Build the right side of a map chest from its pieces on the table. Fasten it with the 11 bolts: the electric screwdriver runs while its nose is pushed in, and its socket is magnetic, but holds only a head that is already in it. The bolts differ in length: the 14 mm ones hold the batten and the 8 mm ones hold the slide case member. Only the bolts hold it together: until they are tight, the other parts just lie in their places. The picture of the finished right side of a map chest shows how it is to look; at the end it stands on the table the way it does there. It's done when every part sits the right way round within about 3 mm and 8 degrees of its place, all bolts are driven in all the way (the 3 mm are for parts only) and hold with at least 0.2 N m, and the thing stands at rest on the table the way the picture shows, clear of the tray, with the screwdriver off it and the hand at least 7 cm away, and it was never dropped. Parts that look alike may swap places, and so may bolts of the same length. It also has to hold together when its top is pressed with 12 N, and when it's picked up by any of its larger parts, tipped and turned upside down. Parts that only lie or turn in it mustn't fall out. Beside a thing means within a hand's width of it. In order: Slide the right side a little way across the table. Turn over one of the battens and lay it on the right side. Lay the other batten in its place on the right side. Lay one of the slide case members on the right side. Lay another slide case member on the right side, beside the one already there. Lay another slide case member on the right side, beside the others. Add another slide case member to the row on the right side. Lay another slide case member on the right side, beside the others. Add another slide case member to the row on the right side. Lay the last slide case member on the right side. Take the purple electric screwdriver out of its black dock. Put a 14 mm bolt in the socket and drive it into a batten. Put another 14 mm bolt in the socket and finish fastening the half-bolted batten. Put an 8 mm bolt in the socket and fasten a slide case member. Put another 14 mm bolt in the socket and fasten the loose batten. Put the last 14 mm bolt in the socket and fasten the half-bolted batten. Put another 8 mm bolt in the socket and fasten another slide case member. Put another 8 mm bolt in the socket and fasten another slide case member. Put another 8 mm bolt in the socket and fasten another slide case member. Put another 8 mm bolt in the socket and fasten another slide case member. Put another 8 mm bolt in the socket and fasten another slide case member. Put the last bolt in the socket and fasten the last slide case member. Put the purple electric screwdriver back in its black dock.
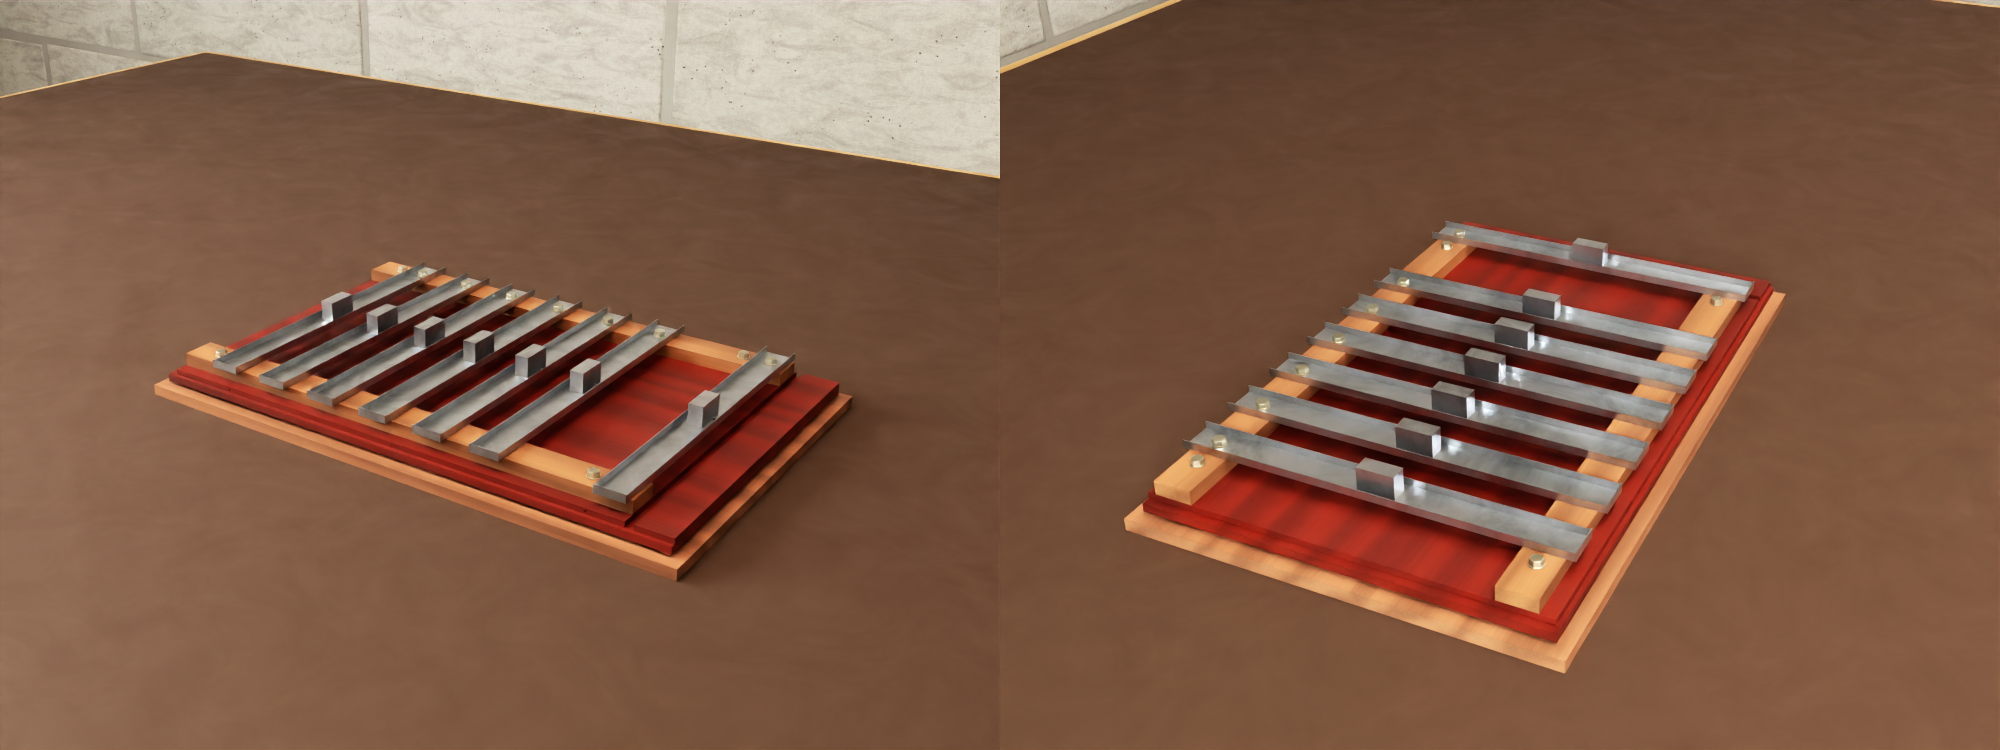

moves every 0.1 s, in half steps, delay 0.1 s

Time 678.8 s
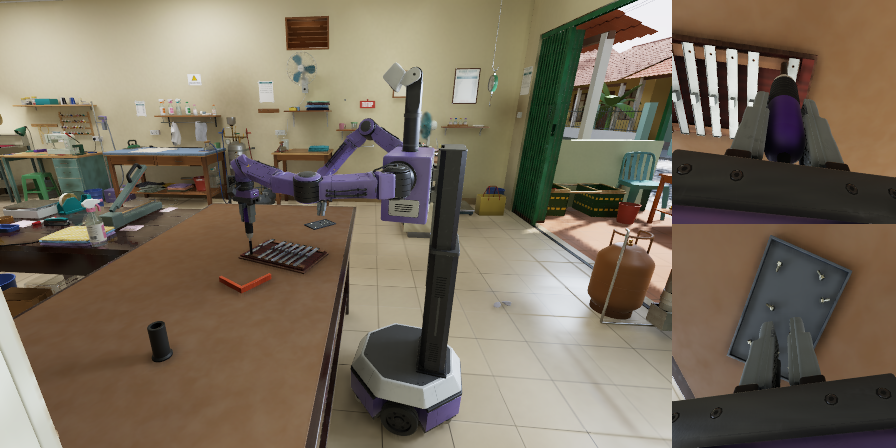C519 R477633672490594467405501530014e541522682 L411603560500600500413499549030e476557508

hold
hold
hold
hold
hold
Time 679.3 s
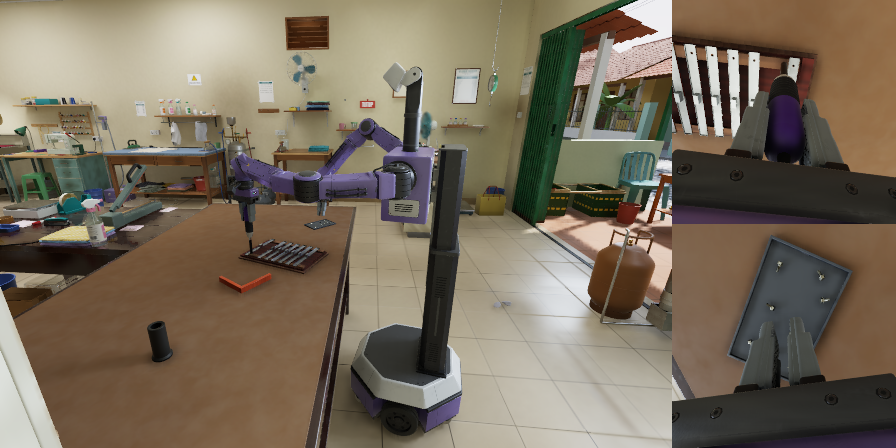C519 R477633672490594467405501530014e541522682 L411602559500600500414499551030e476557508

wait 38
L502496501
R499500494507504498500 L502488501
R498502489514512495500 L502478501
R497502478527526488500 L500462500
R497504468537540481500 L498450499
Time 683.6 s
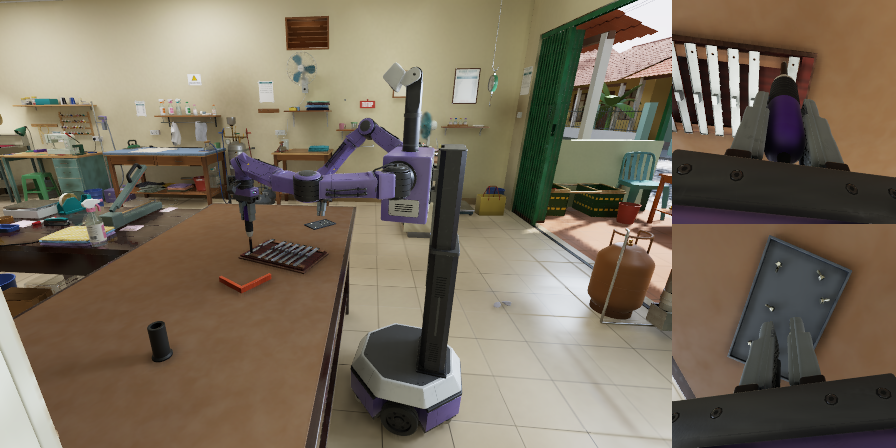C519 R477633671491595470405501532014e540520680 L411601560500600500414499551030e476556508

R497506458546550472500 L498448499
R497510450551556469500 L498454499
R499518454546550469500 L500470500
R499526462538542473500
R501530476523526482500
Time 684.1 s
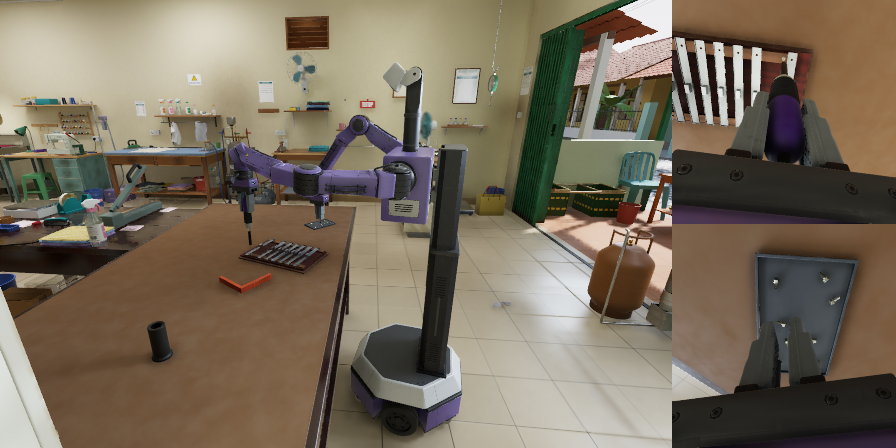C519 R477635663504600502422502562014e526516647 L411592560500600500414499551030e476552509

R501530486513514490500
R501520496
R500512500
hold
hold
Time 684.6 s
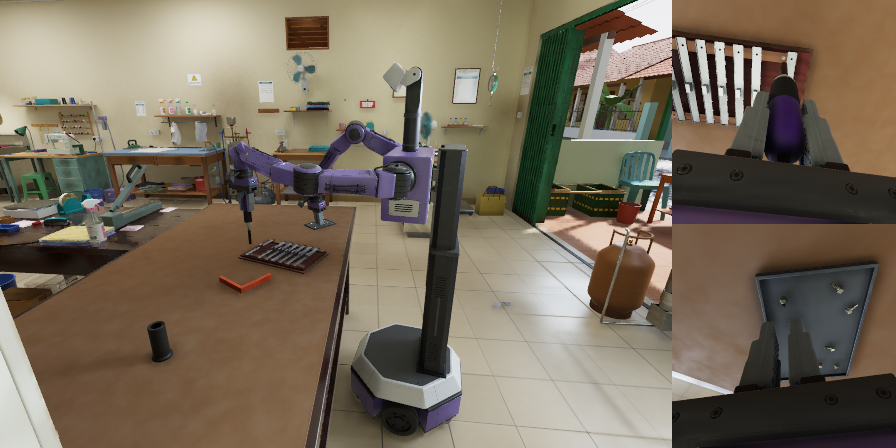C519 R477640659514598512430501572014e521522636 L411592560500600500414499551030e476551509

hold
hold
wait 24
R500500500500500500495
R498500499
R494502498
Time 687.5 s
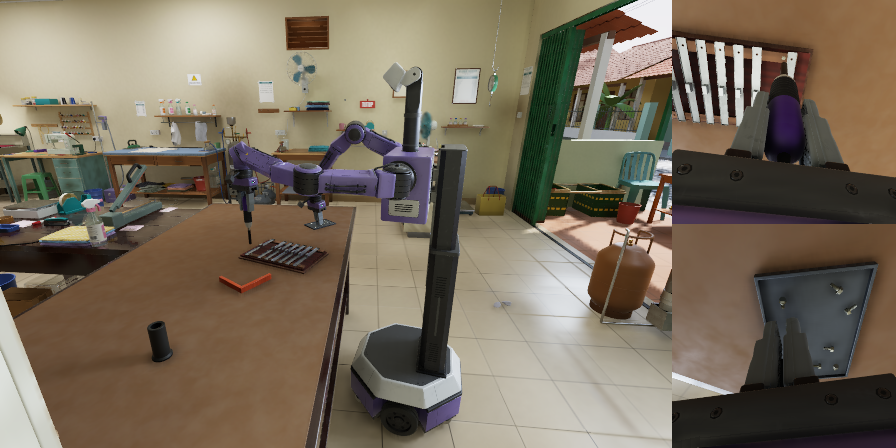C519 R477640660514598512430501571008e521522636 L411592560500600500414499551030e476551509

R491504496502502501500
R489506494
R492508497
R497510498
R500512500
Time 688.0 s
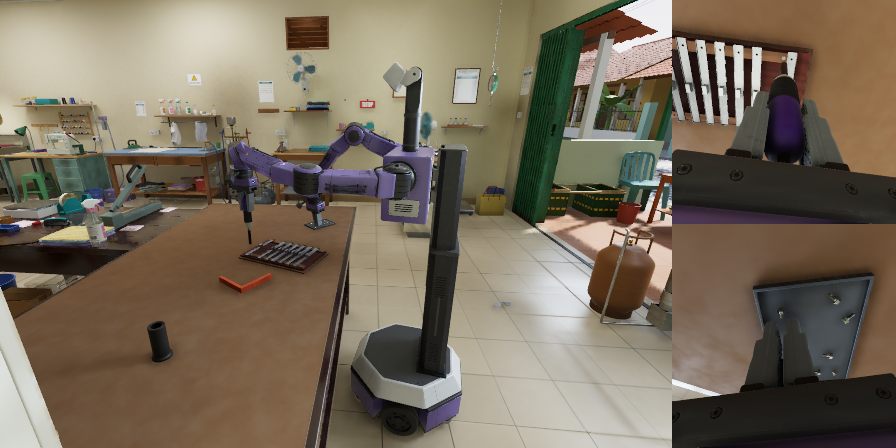C519 R475642659514598512431501572008e520524635 L411592560500600500414499551030e476551509

R502512501
R500512503
R500510503
R500500500
hold
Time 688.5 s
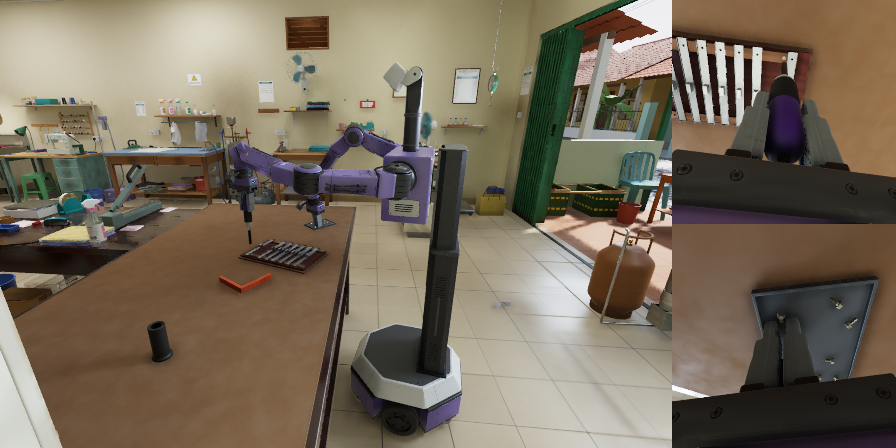C519 R475643659513598512431500572008e519525635 L411592559499600500414499551030e476551509

hold
hold
hold
hold
R500500500500500500503
R500500500500500500503
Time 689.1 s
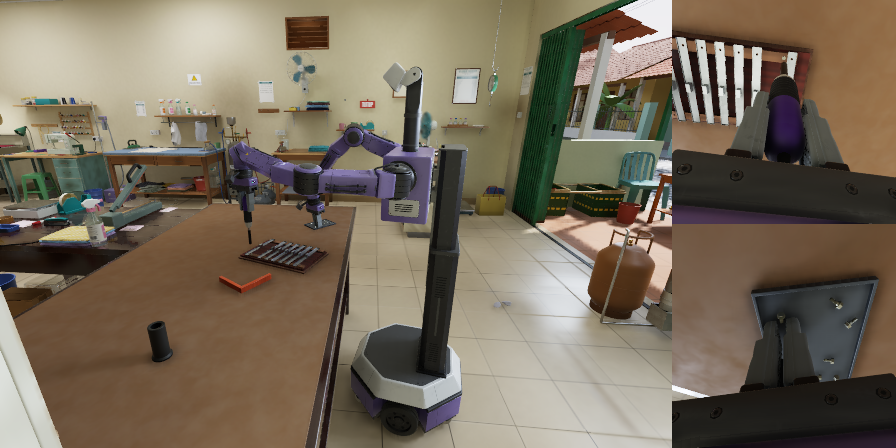C519 R475643659513598512431501572008e519525635 L411592560500600500414499551030e476551509

R500500500500500500496
hold
hold
hold
R500500497e500500507
hold
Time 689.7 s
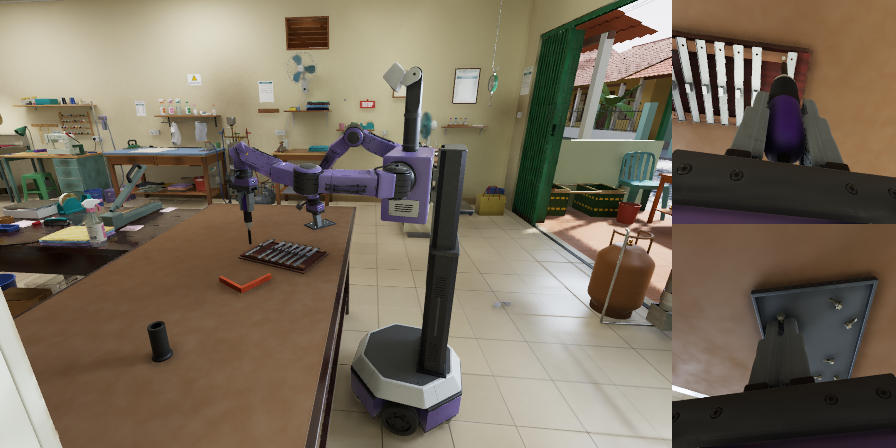C519 R475643659514598512431501572004e519525635 L411592560500600500414499551030e476551509

R498500496500500500495e502498514
R498500499
hold
hold
hold
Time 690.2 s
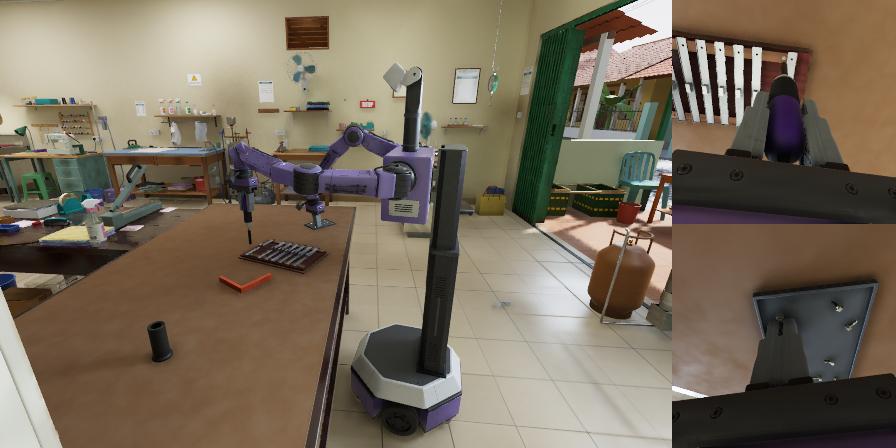C519 R474643658514598512431501572002e519525637 L411592560500600500414499551030e476551509

hold
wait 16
R500498500 L503498502
R500488500 L510496513501500498500
R500478500499498502500 L522494527504498498500
R500464503492494507500 L540492553507498498500
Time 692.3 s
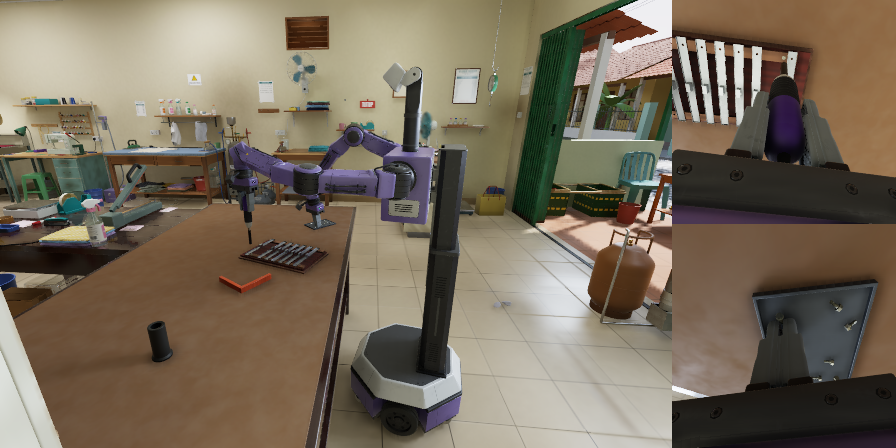C519 R474643658514598512431501572002e519525637 L411592560500600501414500551030e476551509

R502458507483488512500 L556490575511496496500
R501456516469478524500 L569486597512496494500e498498516
R502462524455470533500 L575484610513494492500
R501470531443462542500e590484703 L580484616513496492500
R504480531433456545500 L580486616515494494500
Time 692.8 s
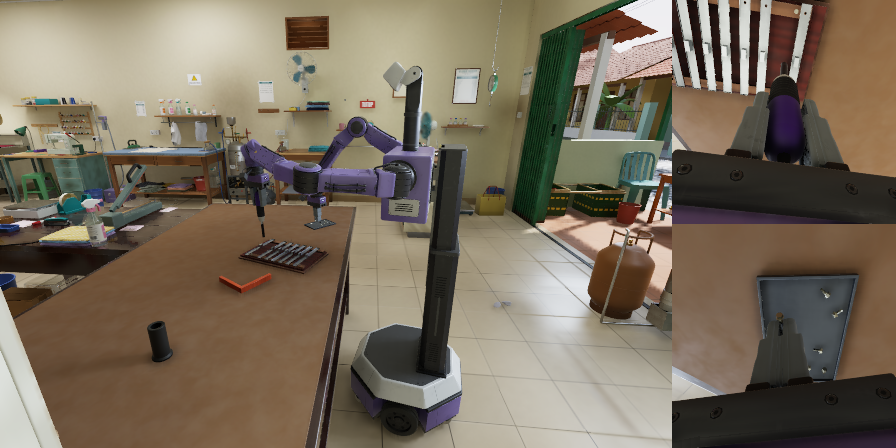C519 R474635660502600499423502564002e526515650 L422590576503600508412499548030e476550511

R505482529430456543500 L582488614515494494500
R508482529431458538500 L583486613516494492500
R508484526441464531500 L584488614516496492500e500500543
R509488522455474523500 L582488614518496493500
R506492515472484514500 L582488614518494493500
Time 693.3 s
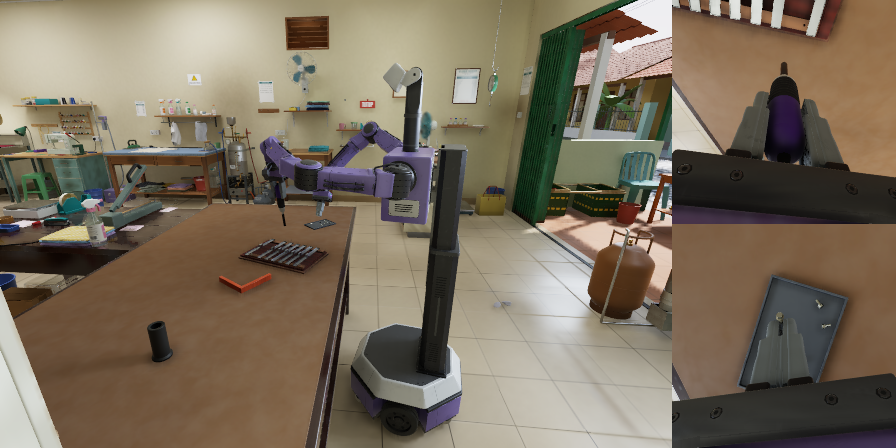C519 R475631666482585450407502536002e547528691 L439588600507598518411498545030e475550519

L583492613516494495500e506506555
L583490613515494494500
L582492614515494494500
L579488615518494493500e513504565
L577492611516494495500
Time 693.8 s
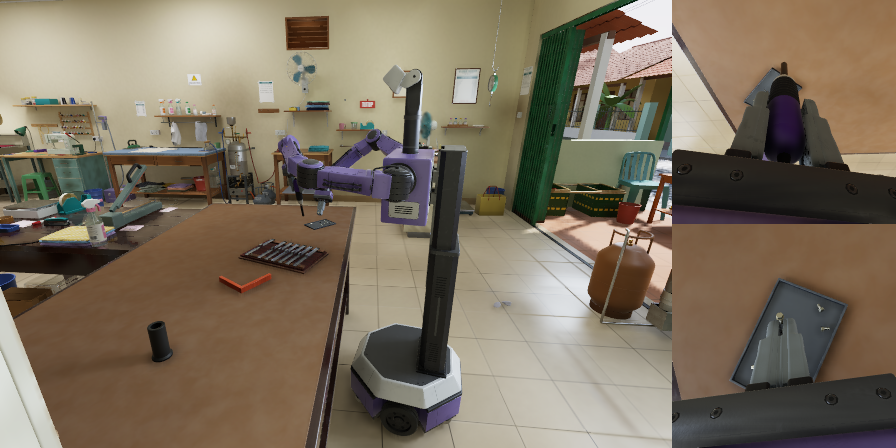C519 R476630668481577439405500530002e552536696 L456586625511595529409498541030e477550531

L571498602515496496500
L560504590512496497500e517510558
L545514569510498497500
L530520550507498498500
L515524526
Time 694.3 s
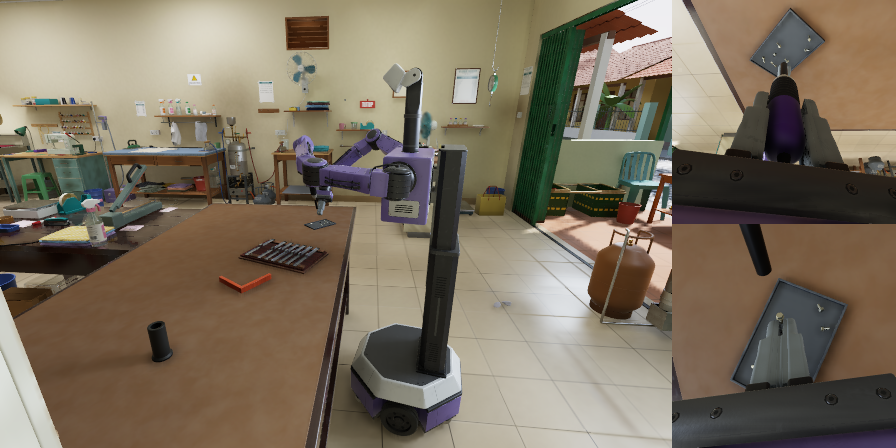C519 R475630668481577439405500530002e551535696 L470586646513591539407497538030e480552544

L505516514
L500508503
hold
hold
hold
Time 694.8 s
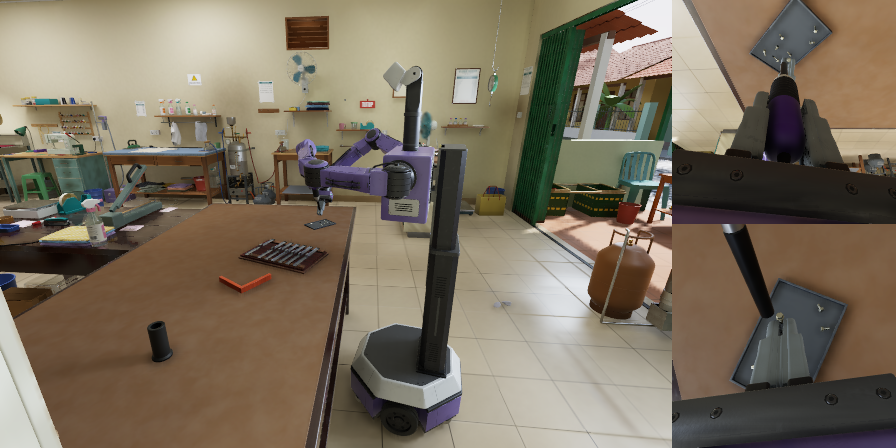C519 R476630668481577439405500530002e551535696 L472590649513591540407497537030e481554546

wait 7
L500498500
L494502501
L490506500
L487512500
L492514501
L498514503
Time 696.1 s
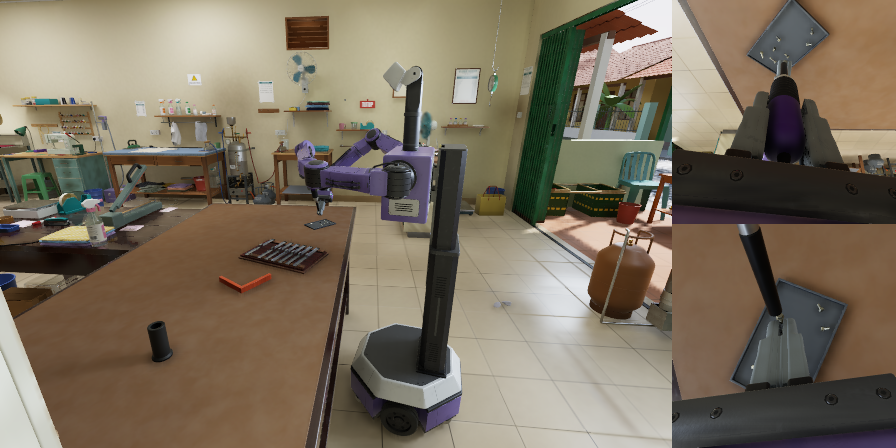C519 R476630668481577439405500530002e551535696 L470592650513591540407497537030e481554547

L499512504
L500508503
hold
L500502500502498501500
hold
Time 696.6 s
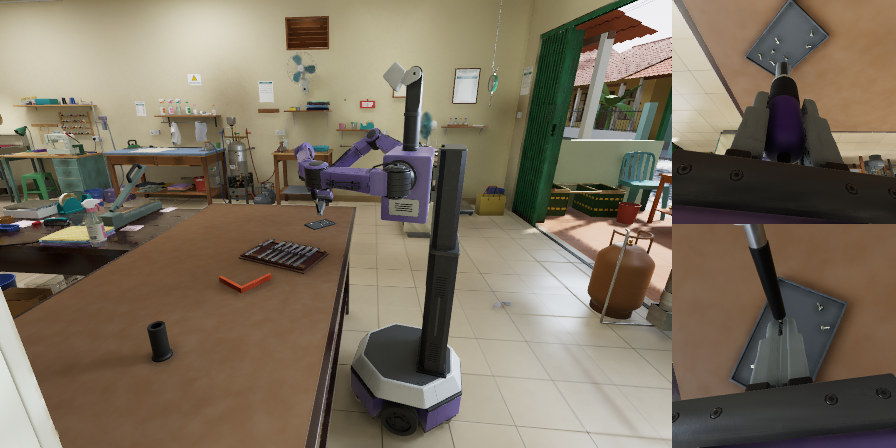C519 R476630669481577440405500530002e551535696 L470594650513591540407497537030e482555547

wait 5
L499500502502500501500
L498500503
hold
hold
hold
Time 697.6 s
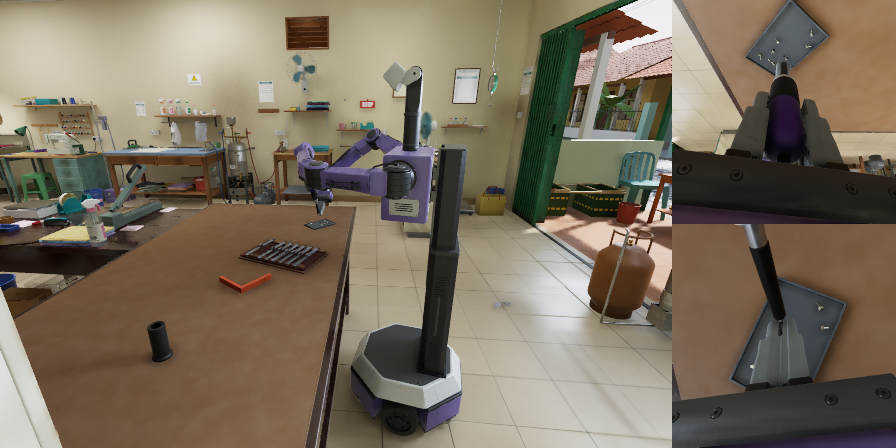C519 R475630669481577440405500530002e551535696 L470594650514591540407497537030e482555548

hold
L502500501
L503500500
hold
hold
hold
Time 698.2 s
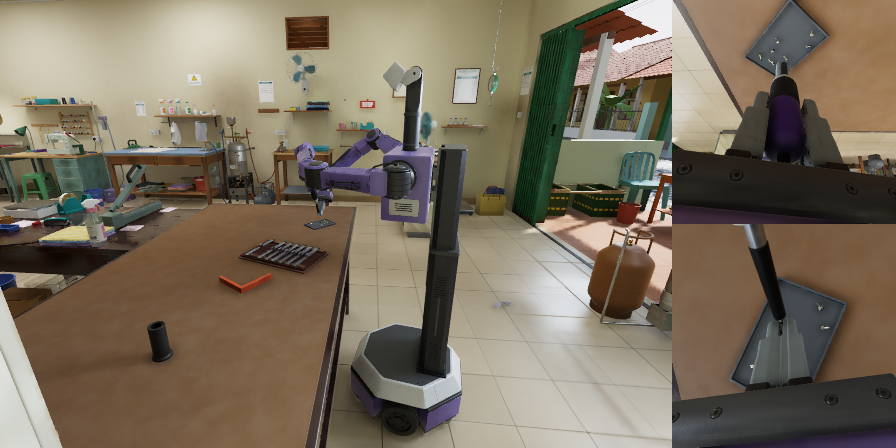C519 R476630669481577440405500530002e551535696 L470594650513591540407497537030e481555547

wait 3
L499500502
L498498503
hold
L498498506
R501496498
hold
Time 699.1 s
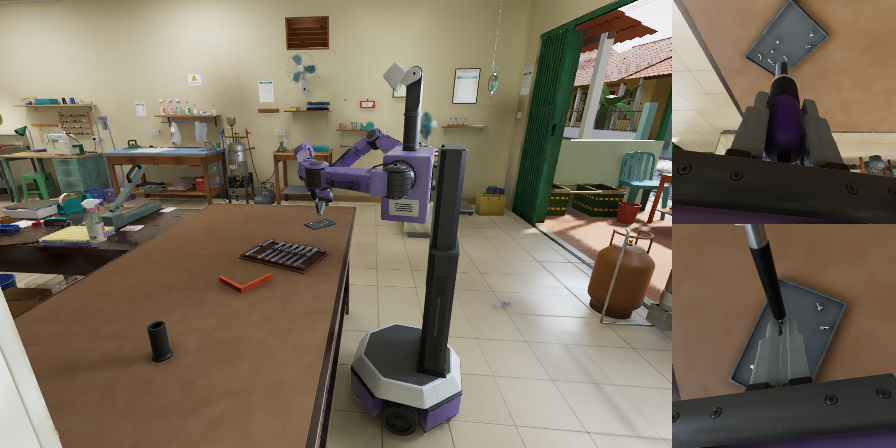C519 R475630669481577440405500530002e551535696 L470593650514591539407498537030e482555548

L499500502
L500502500
L501502498
L501502498
hold
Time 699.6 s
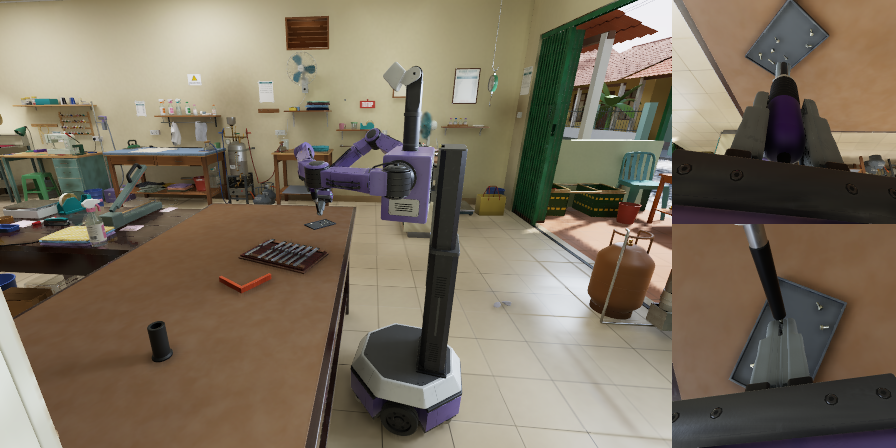C519 R475630669481577440405500530002e551535696 L470593650513591540407497537030e482555548

hold
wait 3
L500500500502506504500
L500500500504520511500e500512503
L500500500507534518500
L502502501507542520500
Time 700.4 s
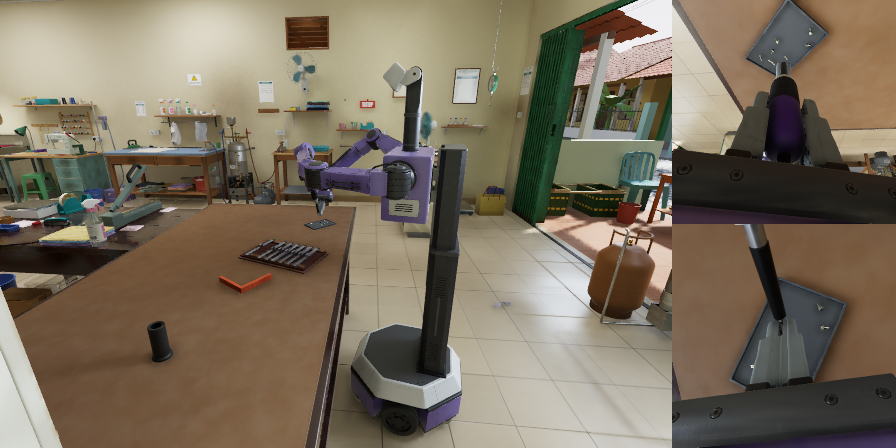C519 R476630669481577440405500530002e551535696 L470594650513591540410494543030e481555547

L500500500507538518500
hold
hold
hold
hold
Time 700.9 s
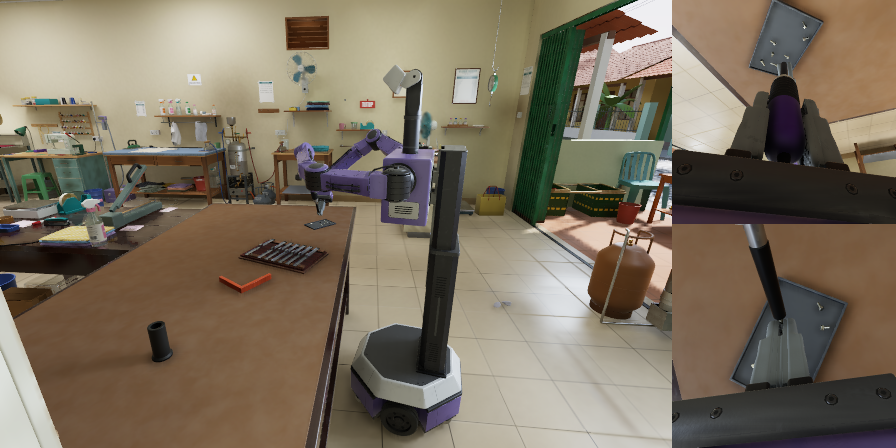C519 R476630669481577440405500530002e552536696 L470594650514590540421485559030e482557547

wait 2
L499500502502506504500
L499500502504520511500
L499500502505534516500
L502500501507542520500
L502500501507544520500
L502500501509544522500e500514503
